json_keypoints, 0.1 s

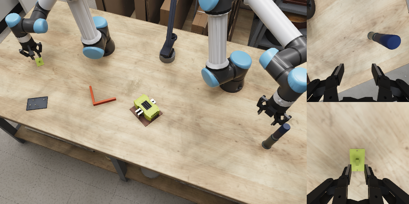R 301 -760 59, 0 -1 -100, 74 -68 1, 30. L 395 573 268, 0 -1 -100, 50 87 -1, 62. Camera 1011 281 1221, -47 -18 -86, -34 94 -1
{"right": {"points": [301.0, -758.9, 179.3, 283.1, -742.7, 59.1, 319.7, -776.4, 59.4]}, "left": {"points": [394.7, 573.3, 388.1, 415.2, 608.1, 267.9, 374.1, 537.1, 268.3]}}

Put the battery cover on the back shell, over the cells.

{"left": {"points": [392.8, 625.9, 394.1, 413.1, 661.4, 274.1, 372.1, 590.5, 274.1]}}
